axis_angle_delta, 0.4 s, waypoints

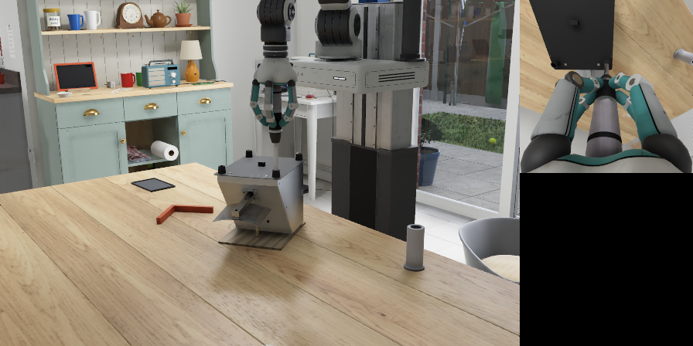R 493 278 330, 2 -1 -100, 31 95 0, 25, tips 0 -21 146, 19 -7 147, 12 16 146, -11 16 146, -20 -7 146. Base. Camera 1339 1481 571, -54 -81 -24, -83 56 -2

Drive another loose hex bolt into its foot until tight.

position: 0.0 0.1 0.1; rotation: -0.15 -0.68 -0.72 0.4; gripper: 1.0; thumb: -0.2 2.0 -1.2; index: -2.6 1.0 -1.7; middle: -1.5 -1.6 -1.3; ring: 1.1 -2.5 -1.7; little: 2.9 0.6 -1.9
base: 0.0 0.0 0.0
